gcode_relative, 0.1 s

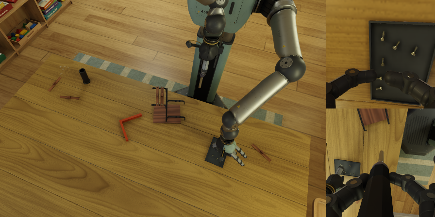R 389 29 377, 4 -1 -100, -98 -17 -4, 21, tips 0 -22 144, 23 78 145, 0 17 145, -23 78 145. L 593 246 34, 1 12 -99, -10 -99 -12, 9, tips 0 14 129, 23 -103 129, 0 -12 131, -23 -103 129. Base. Camera 1105 111 1143, -50 -19 -85, -36 93 0

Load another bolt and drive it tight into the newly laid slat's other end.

T1 G91 G1 X0.0 Y0.0 Z0.0 A0.0 B0.0 C0.0 S6.5
T2 G91 G1 X0.8 Y-0.2 Z-4.8
